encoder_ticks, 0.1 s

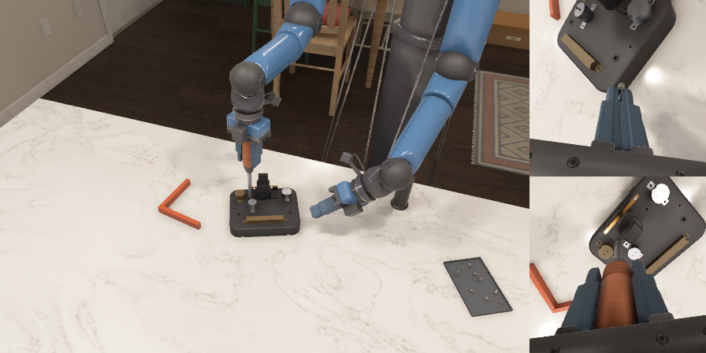R joints -23 21 75 0 -96 8, 531 -28 932, 1 0 -100, -25 97 0, 32. L joints 12 -7 77 53 -56 35, 458 147 824, 49 -57 -66, -77 8 -63, 2. Torso joints 816. Base. Camera 1082 658 1674, -49 -55 -68, -75 66 0
1789,2293,2901,2045,956,2142,32,2189,1965,2927,2652,1411,2441,2,816,0,0,2048

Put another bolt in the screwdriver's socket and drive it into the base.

1791,2292,2893,2047,967,2140,0,2116,1996,2862,2768,1468,2481,0,816,0,0,2048
